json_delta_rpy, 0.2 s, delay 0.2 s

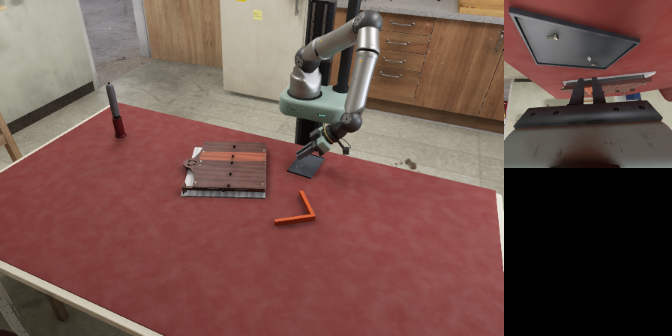R 506 129 811, 22 -70 -68, 96 29 1, 14. Base. Camera 1688 443 1616, -75 -32 -58, -40 92 0

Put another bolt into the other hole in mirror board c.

{"arm": {"position": {"x": 1.0, "y": 4.6, "z": -7.5}, "rotation": {"roll": -1.9, "pitch": -0.8, "yaw": 0.3}}}
